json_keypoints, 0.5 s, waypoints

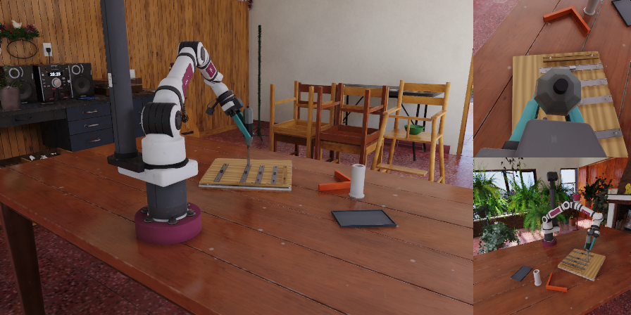R 511 122 146, 19 -53 -83, -94 -34 0, 34. Camera -596 -710 457, 75 60 -28, 63 -78 -1
{"arm": {"points": [487.8, 185.2, 245.2, 536.0, 131.1, 145.8, 485.3, 112.7, 145.9]}}

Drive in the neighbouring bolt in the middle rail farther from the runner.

{"arm": {"points": [487.7, 185.1, 241.7, 529.5, 128.8, 142.3, 491.7, 115.1, 142.3]}}
